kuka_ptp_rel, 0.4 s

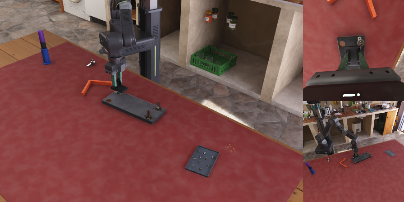R joints -69 55 63 0 62 -48, 342 554 109, 0 0 -100, -89 -46 0, 30. Torso joints 438. Base. Camera 864 1816 971, -40 -70 -59, -87 50 0

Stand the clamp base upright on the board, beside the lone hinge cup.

PTP_REL {A1 -0.89, A2 4.82, A3 -3.88, A4 0.16, A5 -0.96, A6 1.90}
GRIP(0.0)
